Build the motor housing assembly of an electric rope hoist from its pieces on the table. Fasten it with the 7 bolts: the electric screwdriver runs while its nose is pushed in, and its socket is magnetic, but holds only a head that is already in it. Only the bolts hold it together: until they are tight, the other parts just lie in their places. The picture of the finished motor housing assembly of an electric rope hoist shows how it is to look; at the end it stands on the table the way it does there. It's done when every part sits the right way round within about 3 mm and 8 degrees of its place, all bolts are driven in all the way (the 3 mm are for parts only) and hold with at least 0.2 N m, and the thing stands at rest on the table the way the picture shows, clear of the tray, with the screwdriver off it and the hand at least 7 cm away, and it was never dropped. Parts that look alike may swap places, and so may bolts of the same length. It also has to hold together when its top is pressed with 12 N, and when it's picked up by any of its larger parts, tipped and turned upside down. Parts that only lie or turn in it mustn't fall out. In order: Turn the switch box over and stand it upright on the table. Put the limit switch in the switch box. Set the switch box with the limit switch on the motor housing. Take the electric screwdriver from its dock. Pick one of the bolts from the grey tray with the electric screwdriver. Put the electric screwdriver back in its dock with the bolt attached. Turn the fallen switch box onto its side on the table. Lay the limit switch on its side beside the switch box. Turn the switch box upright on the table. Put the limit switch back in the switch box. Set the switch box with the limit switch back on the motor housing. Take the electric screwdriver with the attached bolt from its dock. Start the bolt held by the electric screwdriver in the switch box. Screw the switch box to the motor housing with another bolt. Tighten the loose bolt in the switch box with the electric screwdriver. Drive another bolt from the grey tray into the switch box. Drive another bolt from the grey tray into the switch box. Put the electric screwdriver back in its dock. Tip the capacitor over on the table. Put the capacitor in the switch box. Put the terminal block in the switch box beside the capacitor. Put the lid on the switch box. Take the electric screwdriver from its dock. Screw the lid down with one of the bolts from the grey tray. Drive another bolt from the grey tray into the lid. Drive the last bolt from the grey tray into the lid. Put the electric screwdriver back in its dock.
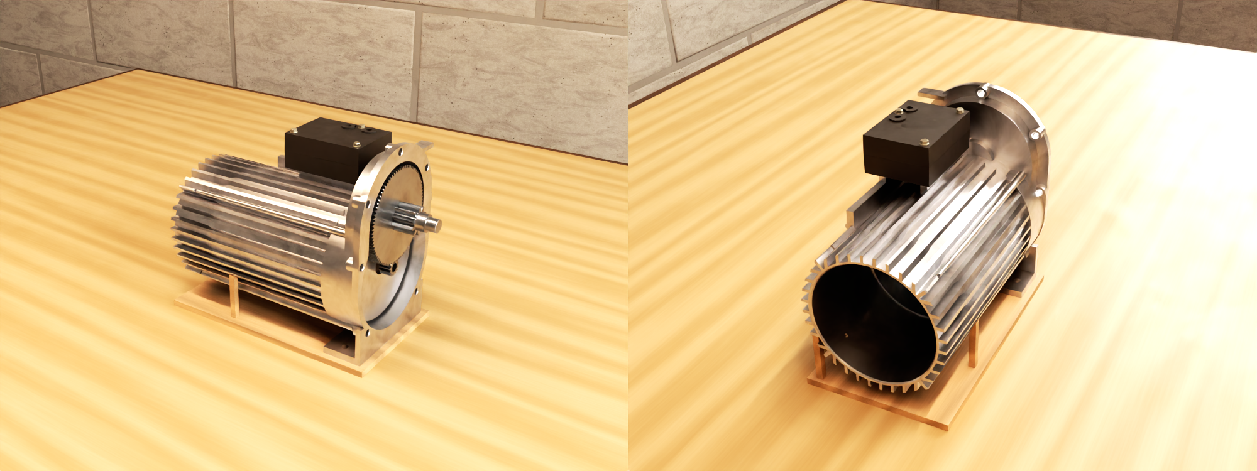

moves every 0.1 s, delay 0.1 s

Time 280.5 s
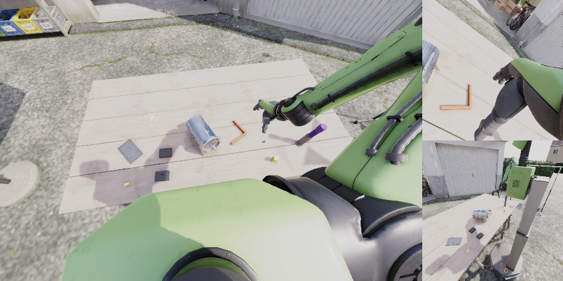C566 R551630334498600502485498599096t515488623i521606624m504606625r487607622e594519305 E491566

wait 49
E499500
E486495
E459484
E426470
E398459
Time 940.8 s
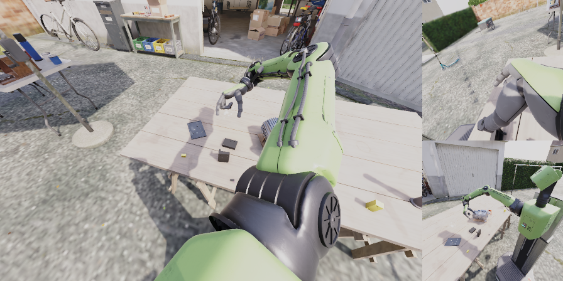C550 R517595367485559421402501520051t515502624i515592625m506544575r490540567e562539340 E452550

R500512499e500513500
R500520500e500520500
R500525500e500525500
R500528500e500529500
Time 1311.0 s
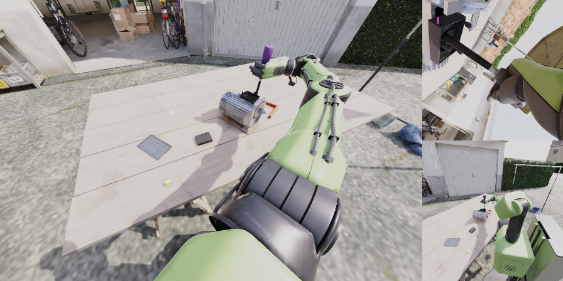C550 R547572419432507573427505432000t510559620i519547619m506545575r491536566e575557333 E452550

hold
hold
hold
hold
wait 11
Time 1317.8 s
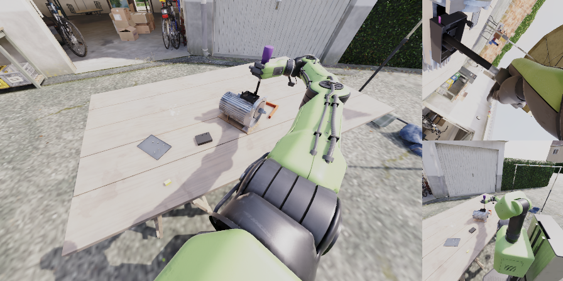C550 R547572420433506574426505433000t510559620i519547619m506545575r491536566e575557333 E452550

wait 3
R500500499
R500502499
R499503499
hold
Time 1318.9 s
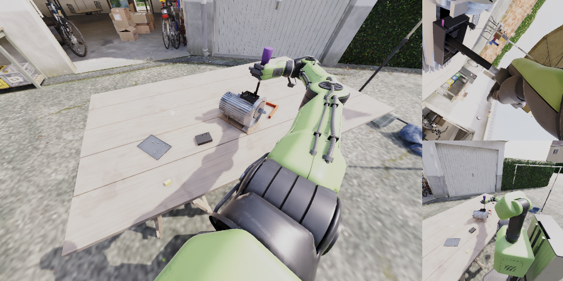C550 R547573420433506574426505433000t510559620i519547619m506545575r491536566e575558333 E452550

hold
Rt509523487
hold
hold
hold
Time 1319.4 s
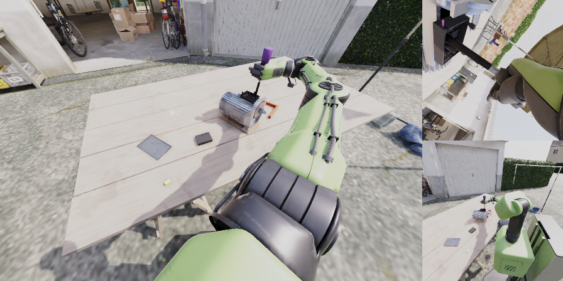C550 R547573420434506574426505433000t510558620i519546619m506545575r491536566e575558333 E452550

Rt510524486
hold
hold
hold
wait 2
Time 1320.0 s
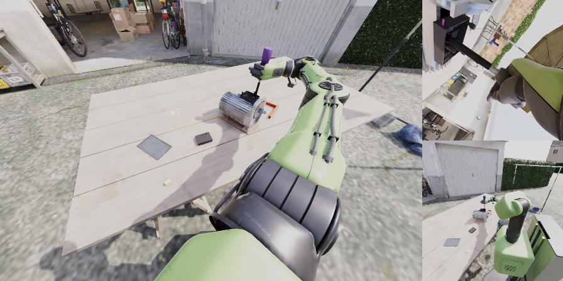C550 R547573420434506574426505433000t510558620i519546619m506545575r491536566e575558333 E452550

hold
hold
hold
hold
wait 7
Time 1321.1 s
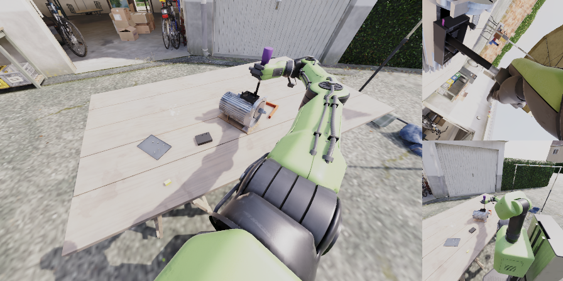C550 R547573420434506574426505433000t510558620i519546619m506545575r491536566e575558333 E452550

hold
hold
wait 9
R500499500
hold
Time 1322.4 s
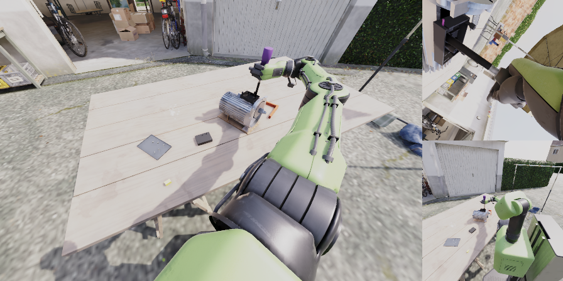C550 R547573420434506574426505433000t510558620i519546619m506545575r491536566e575558333 E452550

hold
hold
hold
hold
hold
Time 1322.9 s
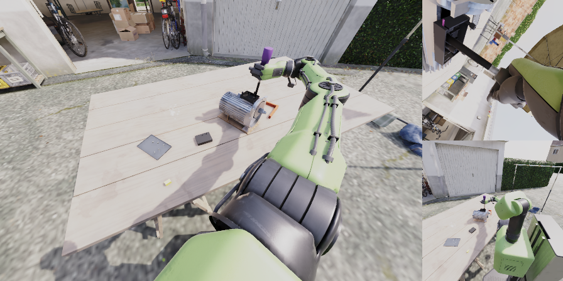C550 R547573420434506575426505433000t510558620i519546619m506545575r491536566e575558333 E452550

hold
hold
R499500499
hold
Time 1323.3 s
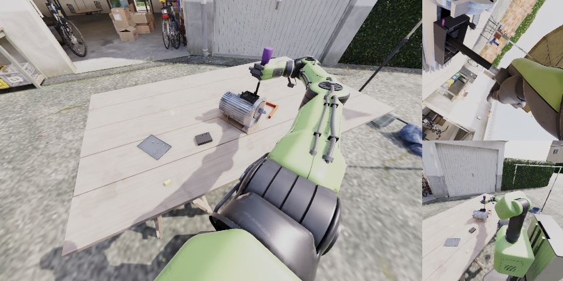C550 R547573420434506575426505433000t510558620i519546619m506545575r491536566e575558333 E452550

R500501500
hold
hold
hold
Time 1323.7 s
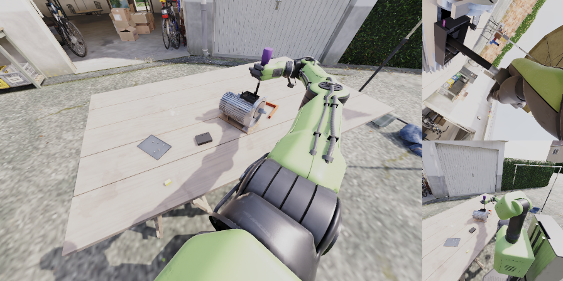C550 R547574420434507575425505434000t510558620i519546619m506545575r491536566e575558333 E452550

R499501501
R499501501500501500500e500502500
hold
R500501499
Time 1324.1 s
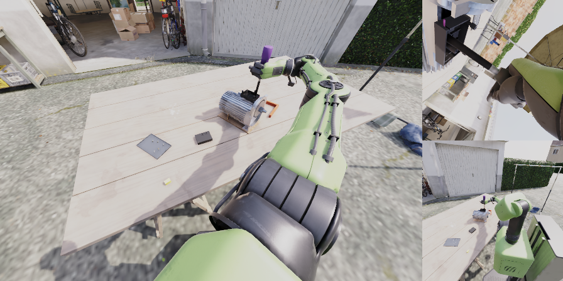C550 R547573420434507575425505434000t510558620i519546619m506545575r491536566e575558333 E452550

hold
hold
hold
hold
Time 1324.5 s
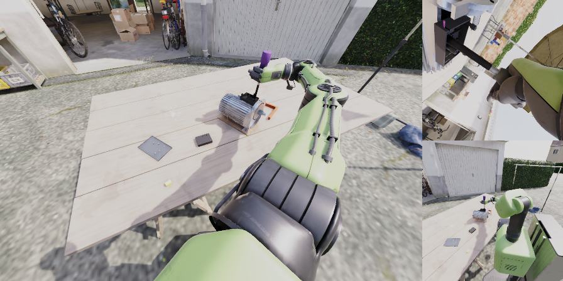C550 R547576420434507575425505434000t510558620i519546619m506545575r491536566e575559333 E452550

hold
hold
R500501500500500501500
hold
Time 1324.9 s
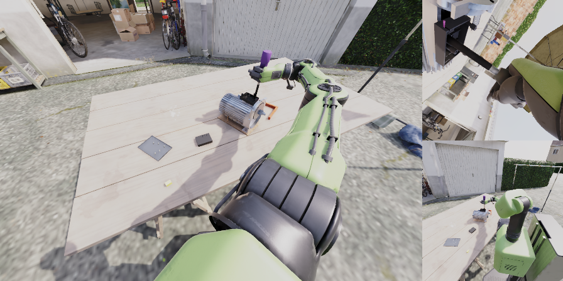C550 R547576420434507575425505434000t510558620i519546619m506545575r491536566e575559333 E452550

hold
hold
hold
hold
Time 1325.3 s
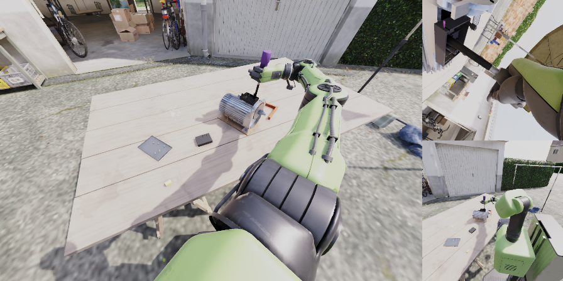C550 R547576420434507575425505434000t510558620i519546619m506545575r491536566e575559333 E452550

hold
hold
hold
hold
hold
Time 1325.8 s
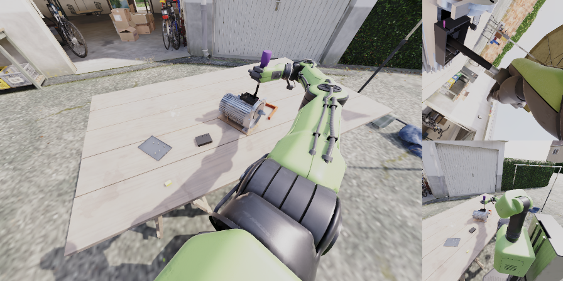C550 R547576420434507575425505434000t510558620i519546619m506545575r491536566e575559333 E452550

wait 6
Rt510525485
hold
hold
hold
hold
Rm500500497
hold
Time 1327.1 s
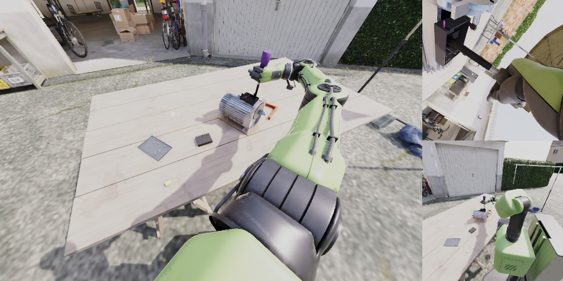C550 R547576420434507575425505434000t510559620i519546619m506545575r491536566e575559333 E452550

hold
hold
hold
hold
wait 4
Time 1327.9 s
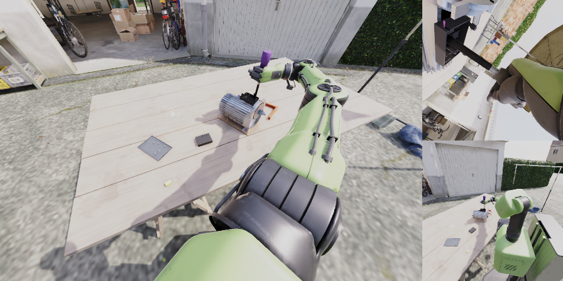C550 R547576420434507575425505434000t510559620i519546619m505545575r491536566e575559333 E452550

hold
hold
hold
hold
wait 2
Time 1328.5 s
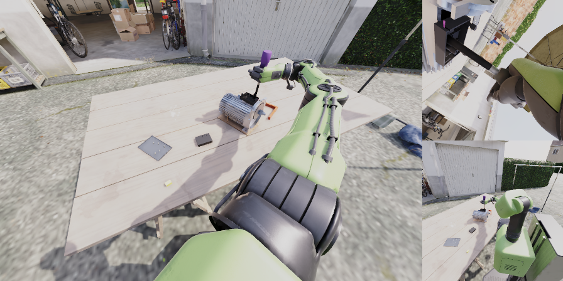C550 R547576420434507575425505434000t510559620i519546619m505545575r491536566e575559333 E452550

hold
hold
hold
hold
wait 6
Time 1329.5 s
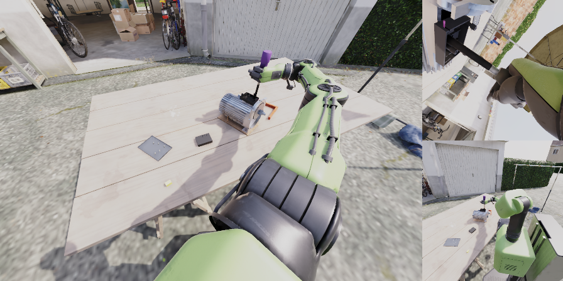C550 R547576420434507575425505434000t510559620i519546619m505545575r491536566e575559333 E452550

R500499501
R501497502500501501500
R501497502
hold
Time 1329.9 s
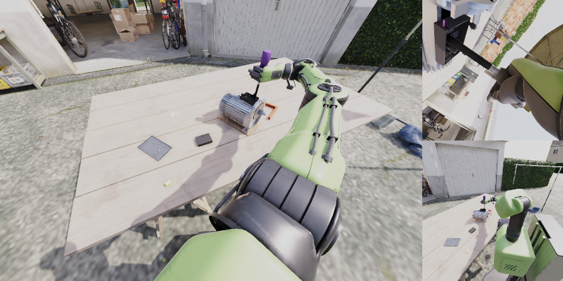C550 R547576420435507576425505435000t510559620i519546619m505545575r491536566e575559332 E452550

hold
hold
hold
hold
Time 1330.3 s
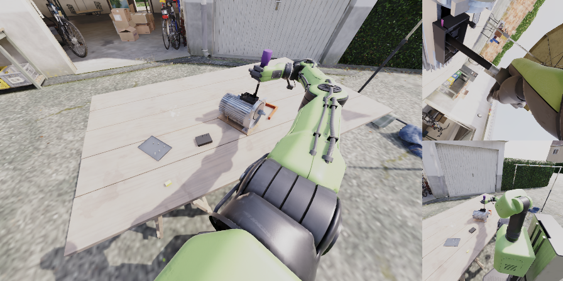C550 R547576421435506576424505435000t510559620i519546619m505545575r491536566e575559332 E452550

hold
hold
hold
hold
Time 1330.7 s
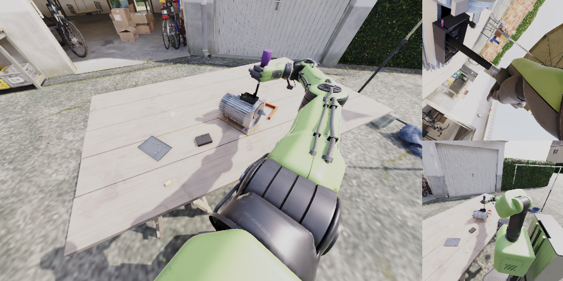C550 R547576421435506576424505435000t510559620i519546619m505545575r491536566e575559332 E452550

R499500499
hold
R499501499
hold
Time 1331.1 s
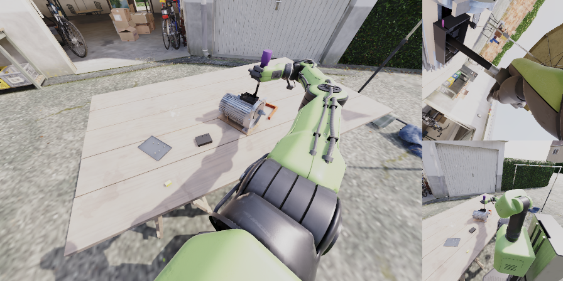C550 R547576421435506576424505435000t510559620i519546619m505545575r491536566e575560332 E452550

R500500499i502487493
hold
R499501500
R499501500
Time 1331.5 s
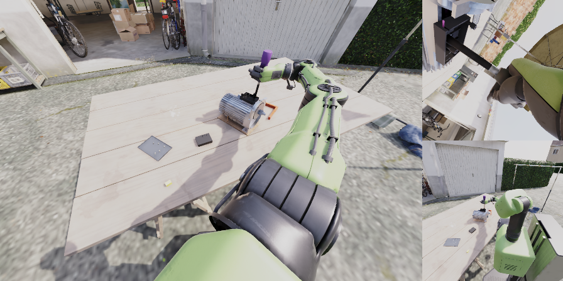C550 R547576420435506576425505435000t510558620i519547619m505545575r491536566e575559332 E452550

hold
hold
hold
hold
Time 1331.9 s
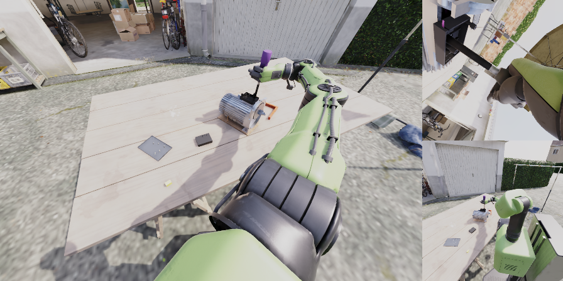C550 R547576421435507576425505435000t510558620i518547619m505545575r491536566e575559333 E452550

hold
hold
hold
hold
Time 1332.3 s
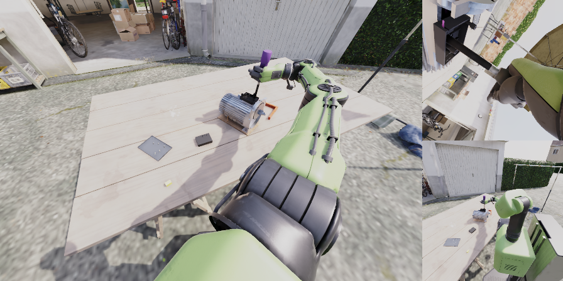C550 R547576421435507576425505435000t510558620i518547619m505545575r491536566e575559333 E452550

hold
hold
hold
hold
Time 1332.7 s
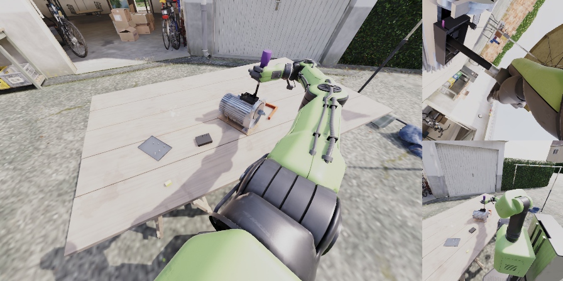C550 R547576421435507576425505435000t510558620i518547619m505545575r491536566e575559333 E452550

hold
hold
hold
hold
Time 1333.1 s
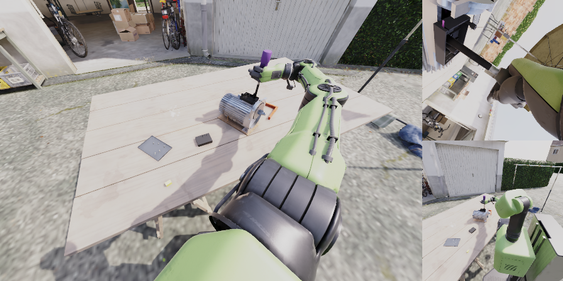C550 R547576421435507576425505435000t510558620i518547619m505545575r491536566e575559333 E452550

hold
hold
hold
hold
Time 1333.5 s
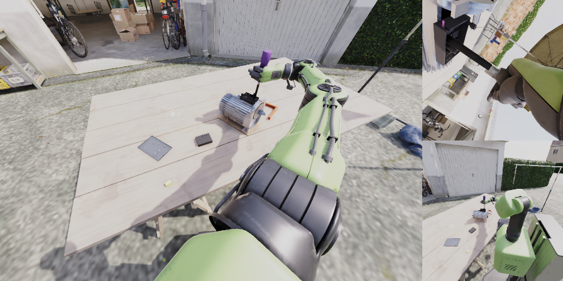C550 R547576421435507576425505435000t510558620i518547619m505545575r491536566e575559333 E452550

hold
hold
hold
hold
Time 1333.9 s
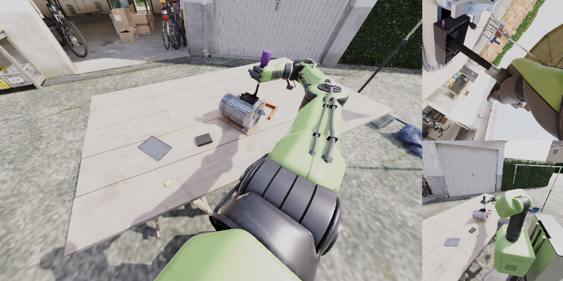C550 R547576421435507576424505435000t510558620i518547619m505545575r491536566e575559333 E452550

hold
hold
hold
hold
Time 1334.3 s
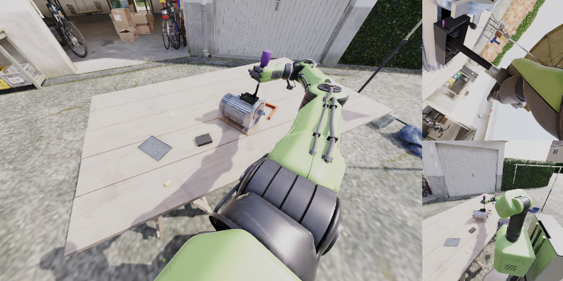C550 R547576421435507576425505435000t510558620i518547619m505545575r491536566e575559333 E452550

hold
hold
hold
hold
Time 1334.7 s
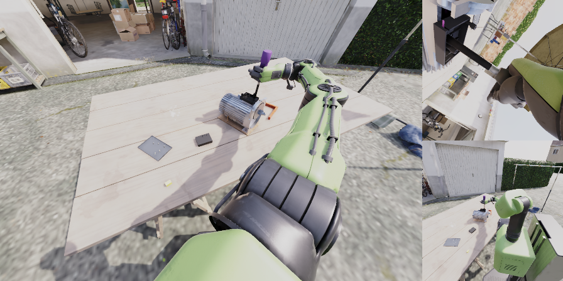C550 R547576421435507576425505435000t510558620i518547619m505545575r491536566e575559333 E452550

hold
hold
R500499500
R500497500
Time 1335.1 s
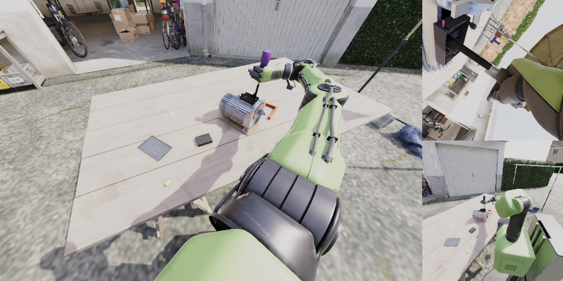C550 R547576421435507576425505435000t510558620i518547619m505545575r491536566e575559333 E452550

R500496500
R500497499500500500500
hold
hold
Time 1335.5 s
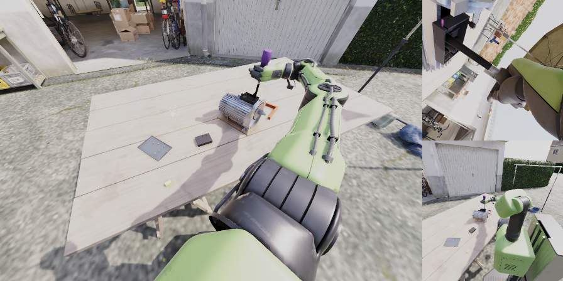C550 R547576420435507575425504434000t510558620i518547619m505545575r491536566e575559332 E452550

hold
hold
hold
hold
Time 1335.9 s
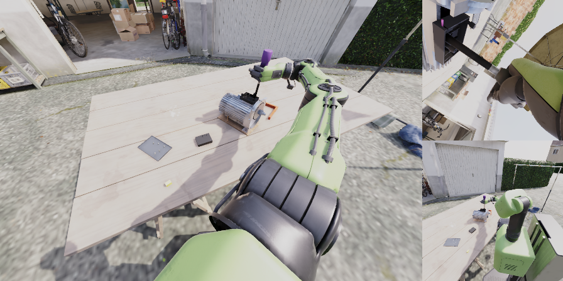C550 R547576420435506575425504434000t510558620i518547619m505545575r491536566e575559332 E452550

hold
hold
R499500499
hold
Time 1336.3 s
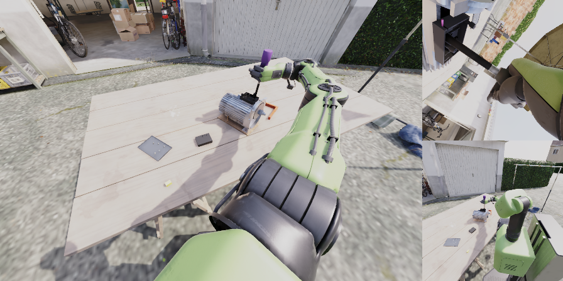C550 R547576420435506575425505434000t510558620i518547619m505545575r491536566e575559332 E452550

R499501499
hold
hold
hold
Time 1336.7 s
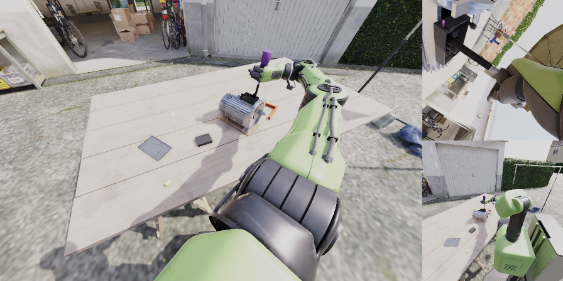C550 R547576420435507575425505434000t510558620i518547619m505545575r491536566e575559332 E452550

R499501500
hold
hold
hold
hold
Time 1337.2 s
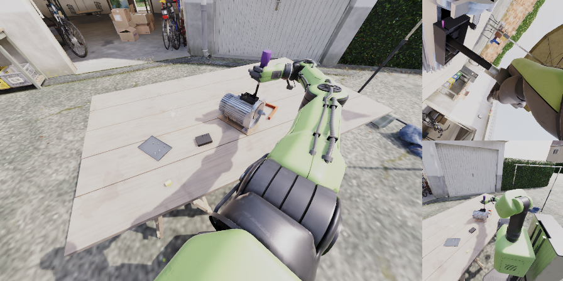C550 R547576420435507575425505434000t510558620i518547619m505545575r491536566e575559333 E452550

hold
hold
hold
hold
Ri502487492
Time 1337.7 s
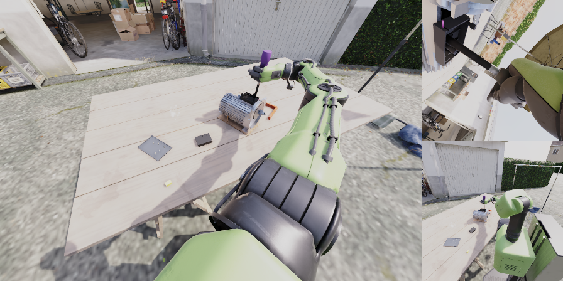C550 R547576420435507575425505434000t510558620i518547619m505545575r491536566e575559333 E452550

hold
hold
hold
Rt510524486
hold
